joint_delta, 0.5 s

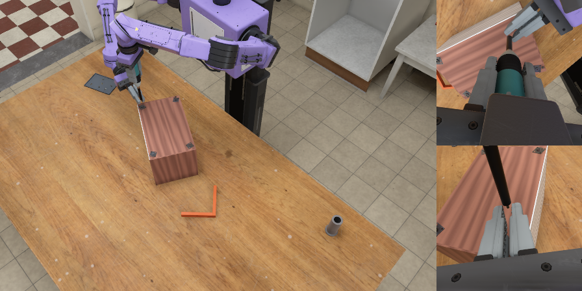R joints 96 56 64 115 -12 -27 101, 460 -29 997, 10 91 -40, 99 -11 0, 9. L joints 124 13 76 87 -24 -105 40, 462 -17 1135, 1 0 -100, -88 -47 -1, 31. Torso joints 775. Base. Camera 929 951 2122, -39 -44 -81, -74 67 0

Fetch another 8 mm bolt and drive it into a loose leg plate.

R511565490514509443490501 L529516504528526492515469 B500500500
